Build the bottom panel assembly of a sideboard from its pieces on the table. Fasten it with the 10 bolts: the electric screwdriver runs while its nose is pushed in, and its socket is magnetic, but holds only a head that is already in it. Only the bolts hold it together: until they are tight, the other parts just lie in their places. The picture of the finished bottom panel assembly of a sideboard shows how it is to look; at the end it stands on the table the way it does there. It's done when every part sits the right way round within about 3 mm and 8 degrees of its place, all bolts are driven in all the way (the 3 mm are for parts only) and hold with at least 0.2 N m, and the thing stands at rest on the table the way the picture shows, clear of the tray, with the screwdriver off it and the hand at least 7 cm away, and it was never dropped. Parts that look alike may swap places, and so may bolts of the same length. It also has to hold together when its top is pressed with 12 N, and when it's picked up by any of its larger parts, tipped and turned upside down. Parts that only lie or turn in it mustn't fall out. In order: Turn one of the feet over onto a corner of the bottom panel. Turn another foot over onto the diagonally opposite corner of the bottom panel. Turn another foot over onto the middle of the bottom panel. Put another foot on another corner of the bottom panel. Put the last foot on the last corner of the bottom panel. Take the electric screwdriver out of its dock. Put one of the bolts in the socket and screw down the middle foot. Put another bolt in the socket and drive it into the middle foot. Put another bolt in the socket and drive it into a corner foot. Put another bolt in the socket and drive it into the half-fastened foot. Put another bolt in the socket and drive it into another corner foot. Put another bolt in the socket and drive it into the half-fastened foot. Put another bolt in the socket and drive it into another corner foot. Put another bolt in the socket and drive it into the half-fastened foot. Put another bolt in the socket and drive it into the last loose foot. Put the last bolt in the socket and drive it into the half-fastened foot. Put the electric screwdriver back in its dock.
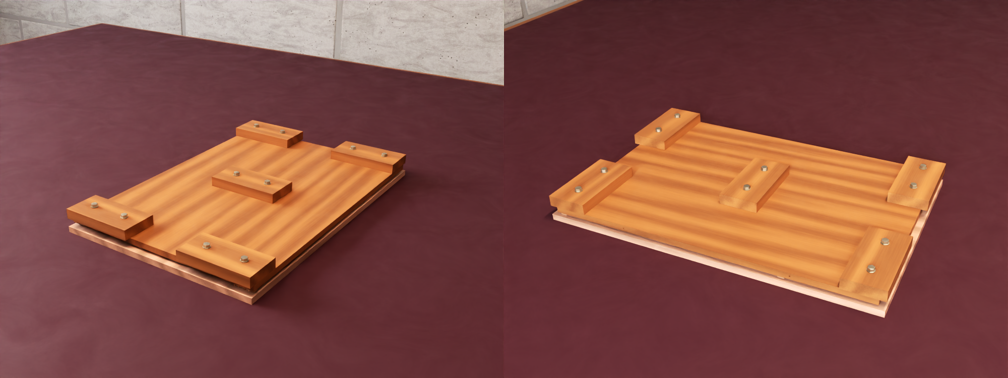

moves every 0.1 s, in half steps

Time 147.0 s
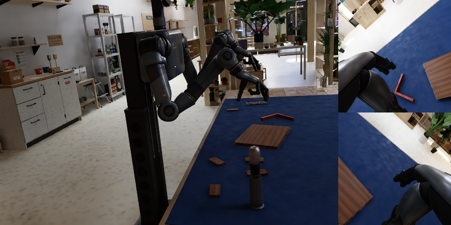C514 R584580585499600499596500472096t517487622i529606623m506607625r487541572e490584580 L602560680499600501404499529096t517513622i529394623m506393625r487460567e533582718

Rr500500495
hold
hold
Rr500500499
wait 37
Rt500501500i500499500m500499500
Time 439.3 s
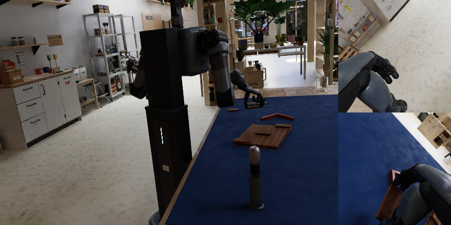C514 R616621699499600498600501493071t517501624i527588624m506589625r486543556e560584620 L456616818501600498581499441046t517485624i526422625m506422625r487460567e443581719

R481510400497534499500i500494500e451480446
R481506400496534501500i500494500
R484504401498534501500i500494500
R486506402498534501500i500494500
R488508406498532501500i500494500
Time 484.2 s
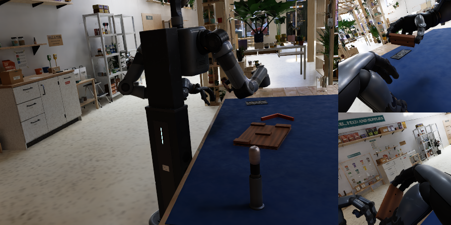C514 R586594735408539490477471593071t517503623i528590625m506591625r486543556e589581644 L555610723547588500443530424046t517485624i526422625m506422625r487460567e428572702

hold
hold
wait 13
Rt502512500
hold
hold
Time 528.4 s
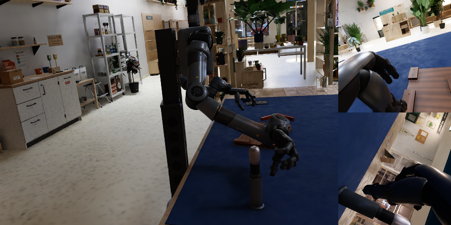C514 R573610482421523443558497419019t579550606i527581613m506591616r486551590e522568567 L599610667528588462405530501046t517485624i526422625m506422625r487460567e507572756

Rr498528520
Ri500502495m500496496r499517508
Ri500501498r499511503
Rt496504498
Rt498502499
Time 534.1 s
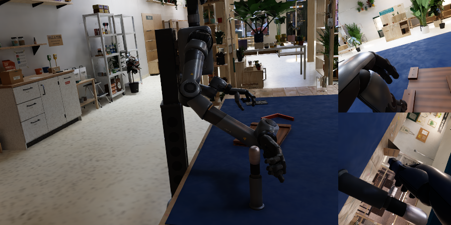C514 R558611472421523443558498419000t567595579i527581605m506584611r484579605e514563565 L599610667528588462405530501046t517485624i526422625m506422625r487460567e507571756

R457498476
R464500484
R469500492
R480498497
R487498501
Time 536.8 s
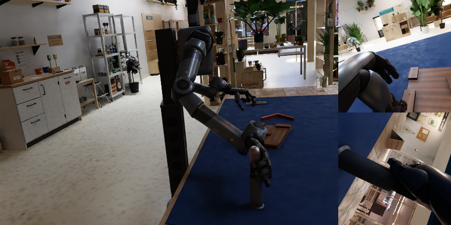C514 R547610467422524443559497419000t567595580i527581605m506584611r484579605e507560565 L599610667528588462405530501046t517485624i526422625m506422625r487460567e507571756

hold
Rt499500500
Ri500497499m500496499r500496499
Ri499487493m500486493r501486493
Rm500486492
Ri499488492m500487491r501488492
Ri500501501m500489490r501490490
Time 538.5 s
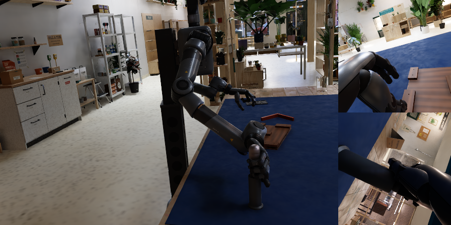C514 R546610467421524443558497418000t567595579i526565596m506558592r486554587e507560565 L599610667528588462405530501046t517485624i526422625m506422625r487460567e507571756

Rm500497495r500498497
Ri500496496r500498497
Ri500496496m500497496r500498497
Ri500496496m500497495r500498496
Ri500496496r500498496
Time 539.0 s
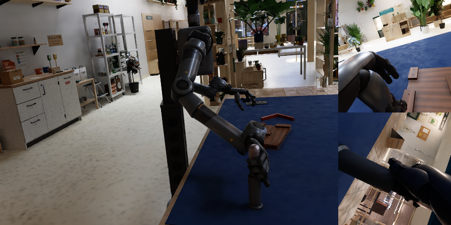C514 R546610467421524443558497418000t567595579i526563595m506555591r486552586e507560565 L599610667528588462405530501046t517485624i526422625m506422625r487460567e507571756

Ri500496496m500497495r500498496
Ri500496496r500498496
Rm500497495r500498496
Ri500496496r500498496
Rm500497495r500498496
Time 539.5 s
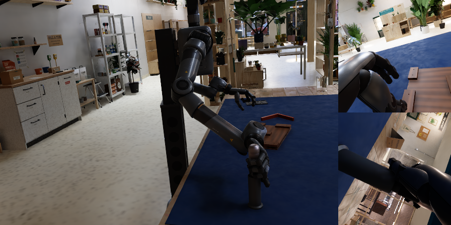C514 R546610467421524443558497418000t567595579i526561595m506553590r486550585e507560565 L599610667528588462405530501046t517485624i526422625m506422625r487460567e507571756

Ri500496496r500498496
Rr500498496
Ri500496496m500498495r500498496
Rm500498495
Ri500496496m500498495r500498496
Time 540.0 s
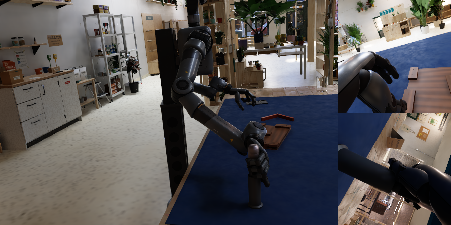C514 R546610467421524443558497418000t567595579i525559595m506551589r487547584e507560565 L599610667528588462405530501046t517485624i526422625m506422625r487460567e507571756

Rm500498495
Ri500496495r500498496
Rm500498494r500498495
Ri500496495m500498494
Rm500498494
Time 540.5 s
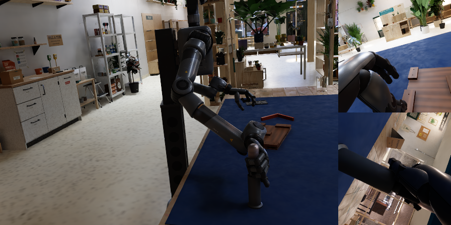C514 R546610467421524443558497418000t567595579i525557594m506549588r487545583e507560565 L599610667528588462405530501046t517485624i526422625m506422625r487460567e507571756

Rm500498494r500499495
Ri500496495r500499495
Rm500498494r500499495
Rr500499495
Rm500498494r500499495
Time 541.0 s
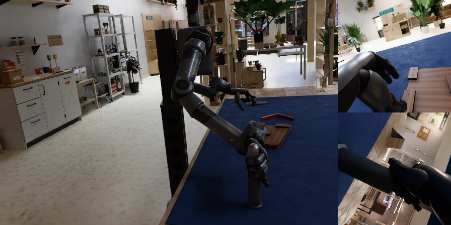C514 R546610467421524443558497418000t567595579i525555593m506547587r487543582e507560565 L599610667528588462405530501046t517485624i526422625m506422625r487460567e507571756

Ri500496495r500499495
Rm500498494r500499495
Rr500499495
Rm500498494r500499495
Ri500497495
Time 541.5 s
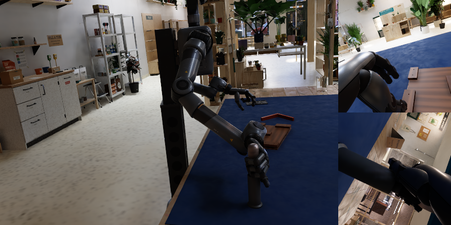C514 R546610467421524443558497418000t567595579i525554593m506546586r487542581e507560565 L599610667528588462405530501046t517485624i526422625m506422625r487460567e507571756

Rm500498493r500499495
Ri500497495
Ri500497495r500499495
Ri500497495
Ri500497495r500499494
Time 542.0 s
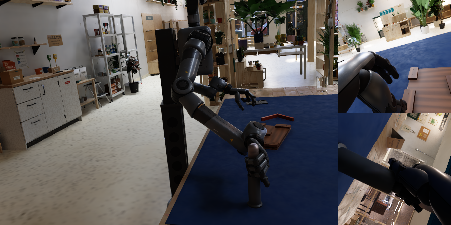C514 R546610467421524443558497418000t567595579i525553592m506544585r487541580e507560565 L599610667528588462405530501046t517485624i526422625m506422625r487460567e507571756

Ri500497495
Rm500499493
Ri500497495
Rm500499493
Rr500499494
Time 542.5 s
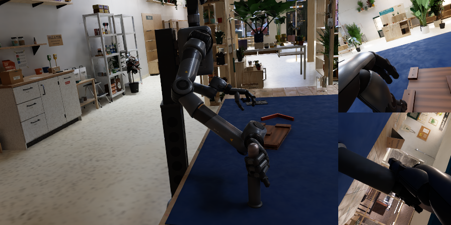C514 R546610467421524443558497418000t567595579i525552592m506544585r487540580e507560565 L599610667528588462405530501046t517485624i526422625m506422625r487460567e507571756

Ri500497495m500499493
hold
R504500505498498501500
Ri500497494m500499493
hold
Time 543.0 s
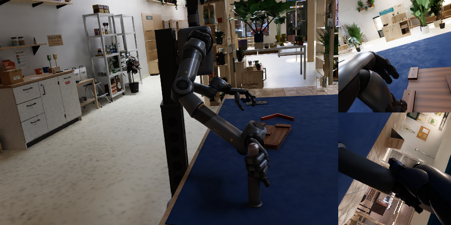C514 R546610467421524443558497419000t567595579i525551592m506543584r487539579e507560565 L599610667528588462405530501046t517485624i526422625m506422625r487460567e507571756

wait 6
Rm500499493
hold
Ri500497494
hold
hold
Rt501500500
hold
Rm500499493
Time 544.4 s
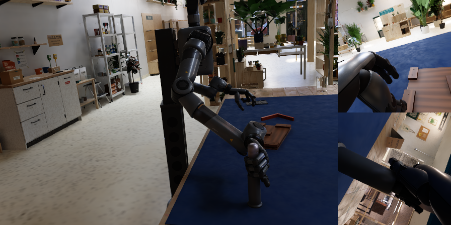C514 R546610467421523443558497418000t566596579i525550591m506542584r487539579e507560565 L599610667528588462405530501046t517485624i526422625m506422625r487460567e507571756

Rr500500494
Ri500497495m500499493
Rr500500494
Rm500499493r500500494
Ri500497495
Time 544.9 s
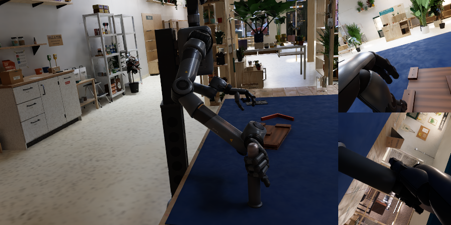C514 R546610467421523443558497418000t566596579i525549591m506541583r487538578e507560565 L599610667528588462405530501046t517485624i526422625m506422625r487460567e507571756

Rm500499493r500500494
hold
Ri500497494r500500494
Rm500499493
Rr500500494
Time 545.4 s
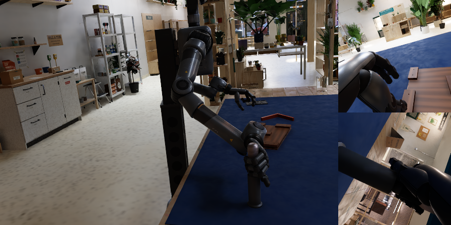C514 R546610467421523443558497418000t566596579i525548590m506540583r487537577e507560565 L599610667528588462405530501046t517485624i526422625m506422625r487460567e507571756

hold
Rm500500493r500500494
Ri500497494
Rr500500494
hold
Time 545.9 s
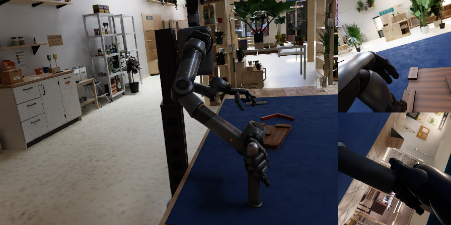C514 R545610467421523443558497418000t566597578i525548590m506540582r488536577e507560565 L599610667528588462405530501046t517485624i526422625m506422625r487460567e507571756

R507502506m500500493r500500494
hold
Rr500500494
Rm500500493
Rr500500493
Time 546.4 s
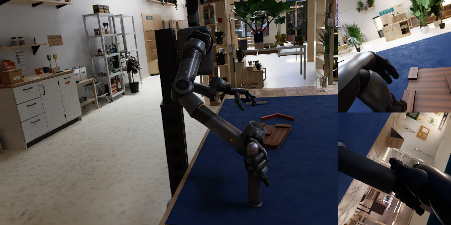C514 R545610467421524443558497418000t566597578i525548590m506540582r488535576e507560565 L599610667528588462405530501046t517485624i526422625m506422625r487460567e507571756

hold
Rm500500493
Ri500497494
hold
Rm500500492
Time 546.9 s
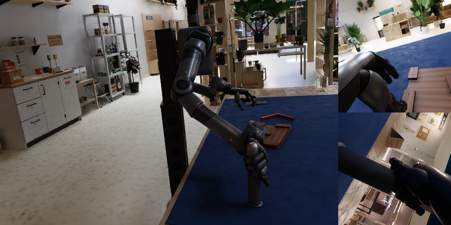C514 R545610467421524443558497419000t566597578i524547589m506539581r488535575e507560565 L599610667528588462405530501046t517485624i526422625m506422625r487460567e507571756

hold
hold
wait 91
Lt500502500i500497501m500503499
Lt500509501i501490502m500516491
Lt500517501i502480501m500528475
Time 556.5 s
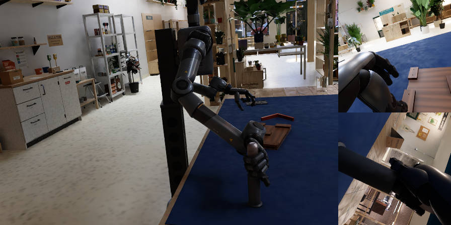C514 R545610467421524443558497419000t565597578i524547589m506539581r488534575e507560565 L599610667528588462405530501050t516490624i527415626m506432619r487460567e507571756

Lt501520500i502479499m500530458
Lt500519497m500518463
Lt501513497i501492498m500504479
Lt500507498m500502493
Lm500500496
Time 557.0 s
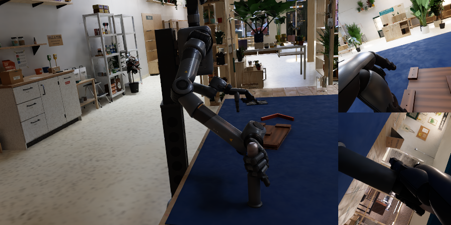C514 R545610467421524443558497419000t565597578i524547589m506539581r488534575e507560565 L599610667528588462405530501070t517513622i529396624m506456578r487460567e507571756

hold
hold
Lm500500499
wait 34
Lt500498501i500503501
L505500509503500501500t500496501i500505501
R507500508 L511502517508502503500t500496501
R507496508 L516504530514506510500t500496501i500504500
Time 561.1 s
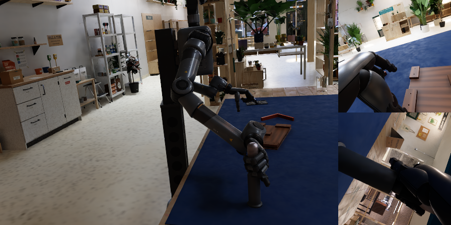C514 R545610467421524443558497419000t565597578i524547589m506539581r488534575e507559565 L600610668527590465404529502063t517509623i528403626m506456575r487460567e508572757

R507494508r500501493 L520506546520508514500t500492501i500500499
R507490508m500500493 L525506561527508513500i500498498
R509484507i500497494m500500493 L529508570530510516500e557498542
R508476505m500500493r500501494 L532508571531510518500t499496499
R508468505m500500493 L533510571532510518500i500502499
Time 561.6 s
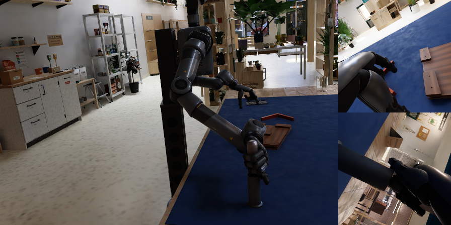C514 R546607467421523443558497419000t567596579i524545586m506538579r488533574e506559565 L606612684511598485402513516054t517501624i528404625m506456575r487460567e520571767

R505452502i500498495m500500493r500501494 L535510570532510518500t500496499i500505500
R505434502i500498495r500501494 L537508569529510519500t500494495i499506500e567488534
R505424502i500498495m500500493 L537512576527510520500t500494494i499506498
R503420503i500498495r500501494 L539516586525510520500t500495493i500505495
R503422503i500498495m500500493r500501493 L541518589521510522500t500496493i500505493
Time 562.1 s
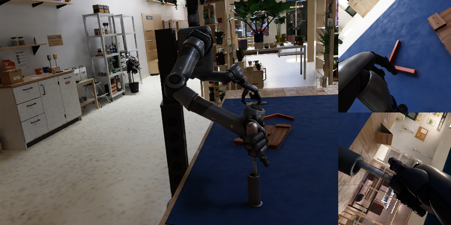C514 R546591468421523442559497419000t567595579i524544585m506536577r488532573e500553564 L615616705493599511404490526041t517492618i527413623m506456575r487460567e536567777

R503426503i500498495e483474494 L542518593519510523500t500496493i500504493
R505440502i500498495m500500493 L544514592517510521500t500496493i500504493
R503454501i500498495 L542512593516510520500t500495494i500505493
R500470500i500498495m500500493r500501493 L540512594512508519500t500495496i500505493
R500482500 L539512596506508517500t500495499i500505496
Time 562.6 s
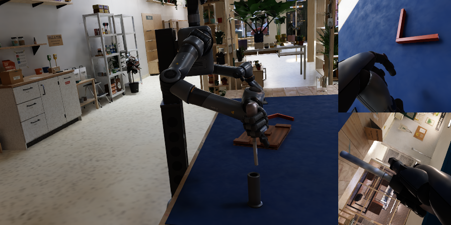C514 R547577468422523442559497419000t567596579i524542584m506535577r488531572e497549563 L625620731475593527411467532030t517485608i527421611m506456575r487460567e547557786

Ri500498495 L540512598501508513500t500495500i500505498
Rm500501493 L542514599497508510500t500495500i500504499
Ri500498495 L542514598494508507500i499505500
Rr500502493 L539514596491508504500i499505500
L535514598489508500500t500498500i499505500
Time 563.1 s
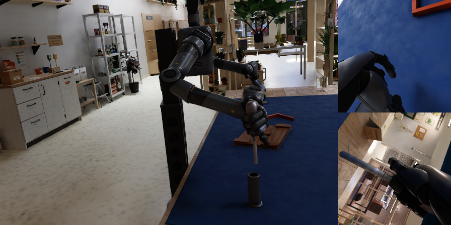C514 R546577468421523442559497419000t567596579i524541584m506535576r488531571e497548563 L636624757469592525417461540020t517479607i526428609m506456575r487460567e551547791

Rm500501493 L532512599487510494500i500505500
L532510601485510489500t500498500i500505500
R500498500501500497500 L535510602484510485500t500498500i500505500
Ri500498495 L534510600482510481500t500497500i500505500
R501498502 L532510595481510477500t500497500i500505500
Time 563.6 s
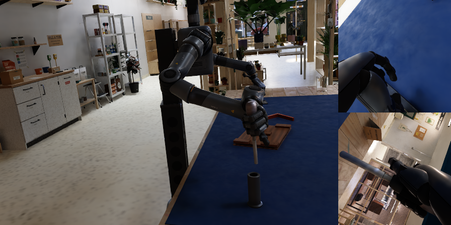C514 R546577468422524443558497419000t567596579i524541584m506535576r488531571e497548563 L645626784481597514418477552013t517475608i526436609m506456575r487460567e551544792

L528516586483510477500t500496500i500505500
Rm500501493r500502493 L525522576486510480500i500505500
Ri500498494 L517526556488508485500t500496500i500505500
L512526536491504488500
Rm500501493r500502493 L506522521495502493500t500496500
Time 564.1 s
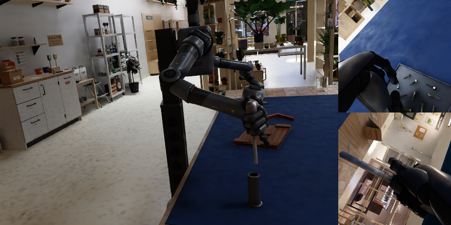C514 R546576468422524443559497419000t567596579i524541584m506534575r488530570e497548563 L651632801499600501420498560004t517470608i525443609m506456575r487460567e558551788

L502514510
Lt500496500
Rm500501493r500502493 Lt500496500
Lt500500499i500501500
L501502502t501497498i500504498m500500499r500500499
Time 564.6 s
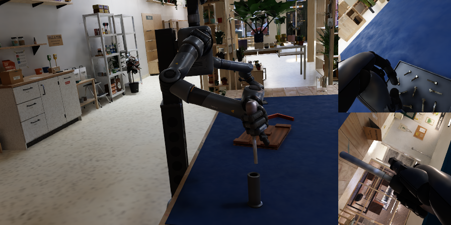C514 R546577468422524443559497419000t567596579i524540583m506534575r488530570e496548563 L651634802500600501420499560000t517465608i525444609m506456575r487460567e560552787

Rm500501493 Lt501493497i500508496m500500497r500500497
Lt501491496i499508495
Lt499500502i500496502m500500501r500500501
Rm500501492r500502493 Lt499502502
hold
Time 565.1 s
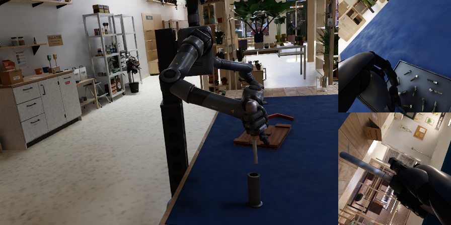C514 R546577468422524443559497419000t567596579i524540583m506533575r488530569e496548563 L651634802500600501420499560000t517462607i525446608m506456574r487460566e560552787

hold
Rt500499501i500498494
hold
hold
Rr500502493
hold
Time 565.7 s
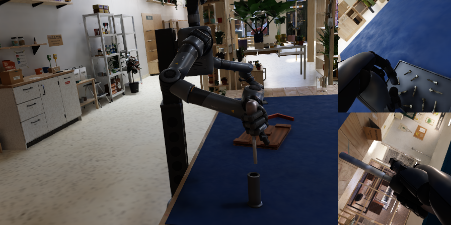C514 R546577468422524443559497419000t565596579i524539583m506533574r488529569e497548563 L651634802500600501420499560000t517463607i525444609m506456575r487460566e560552787

hold
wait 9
L498500501
L498502501
L498506501
L498510501500498500500
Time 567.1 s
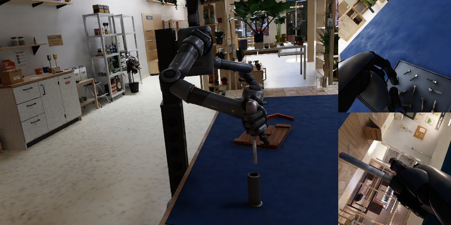C514 R546577468422524443559497419000t565596579i524539583m506533574r488529569e497548563 L651634802500600501420499560000t517463607i525444609m506456575r487460566e560552786

L498512501
L498512501
L498512501
L498512501500498500500
L498512501
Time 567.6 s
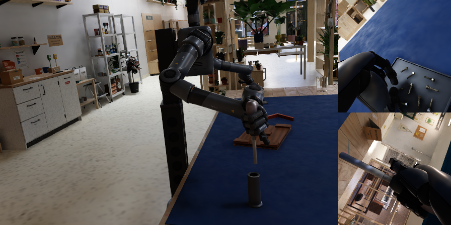C514 R546577468422524443559497419000t565596579i524539583m506533574r488529569e497548563 L651638803500600501419499559000t517463607i525444609m506456575r487460566e560554785

L498512501
L499514503
L499512503
L500508500
L500506500500498500500
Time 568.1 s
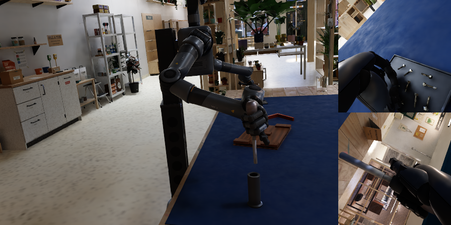C514 R546577468422524443559497419000t565596579i524539583m506533574r488529569e497548563 L650641803500600501419499559000t517463607i525444609m506456575r487460566e561555784

L500508500
L498508501
L498506501
L500500500
hold
